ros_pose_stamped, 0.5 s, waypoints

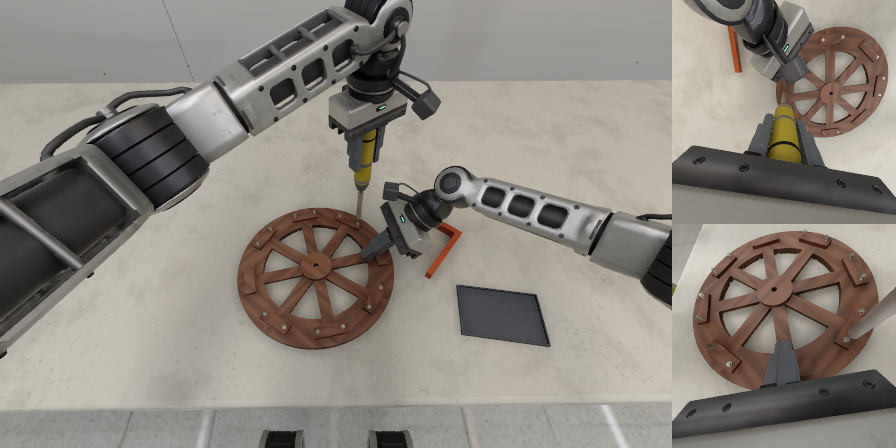R 433 -65 26, -15 66 -74, 97 23 0, 0. L 507 -47 206, 1 0 -100, -60 80 0, 30. Base. Head 0 53. Camera 113 0 545, 60 0 -80, 0 -100 0
right_pose: {position: {x: 0.4330, y: -0.0649, z: 0.0264}, orientation: {x: -0.577, y: -0.731, z: -0.227, w: 0.284}}
right_gripper: {position: 0.0000}
left_pose: {position: {x: 0.5072, y: -0.0466, z: 0.2056}, orientation: {x: -0.316, y: 0.949, z: -0.002, w: 0.002}}
left_gripper: {position: 0.0299}
base: {forward: 0.0000, left: 0.0000, turn_left: 0.000}
head: {pan: 0.001, tilt: 0.925}

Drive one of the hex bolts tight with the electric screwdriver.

right_pose: {position: {x: 0.4310, y: -0.0648, z: 0.0185}, orientation: {x: -0.578, y: -0.732, z: -0.222, w: 0.283}}
left_pose: {position: {x: 0.5078, y: -0.0466, z: 0.2060}, orientation: {x: -0.316, y: 0.949, z: -0.001, w: 0.002}}
left_gripper: {position: 0.0199}
base: {forward: -0.0001, left: 0.0000, turn_left: 0.000}
head: {pan: 0.000, tilt: 0.925}
